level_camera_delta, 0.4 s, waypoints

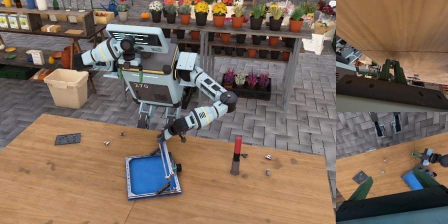R -221 807 1658, -1 100 1, 96 1 -27, 110. L -60 1158 1577, -56 71 42, -61 -1 -79, 13. Base. Camera 1190, -1 53 85, 100 2 0

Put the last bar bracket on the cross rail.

R500500500 L560436399452510488487
